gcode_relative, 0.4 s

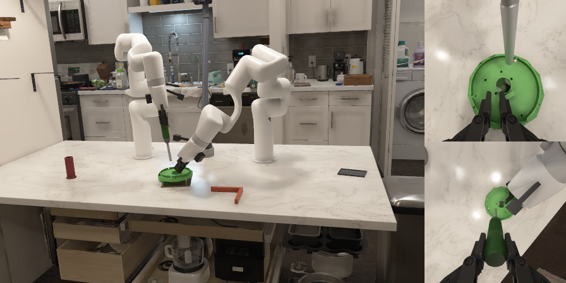R 422 -47 282, -6 9 -99, 87 49 -1, 30. L 452 29 83, -9 -64 -76, -96 26 -11, 12. Camera 2055 645 603, -93 -27 -24, -27 96 -5

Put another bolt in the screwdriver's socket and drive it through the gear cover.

T1 G91 G1 X29.4 Y-8.7 Z3.0 A7.1 B5.2 C-24.5 S20.4
T2 G91 G1 X5.8 Y45.2 Z18.5 A0.9 B1.9 C2.5 S12.4
